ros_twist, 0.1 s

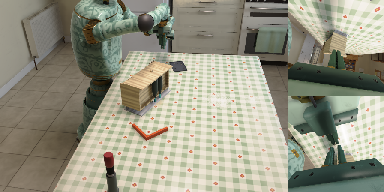R 439 18 990, -1 1 -100, 100 -9 -1, 12. L 440 38 954, -7 -82 -57, 100 -9 0, 2. Base. Camera 699 -1741 1723, -18 82 -54, 98 19 -4

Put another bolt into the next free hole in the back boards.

right_twist: {linear: {x: 0.003, y: -0.003, z: -0.033}, angular: {x: 0.00, y: 0.00, z: 0.00}}
right_gripper: {position: 0.012}
left_twist: {linear: {x: 0.000, y: 0.000, z: 0.000}, angular: {x: 0.00, y: 0.00, z: 0.00}}
left_gripper: {position: 0.000}
cmd_vel: {linear: {x: 0.000, y: 0.000}, angular: {z: 0.00}}
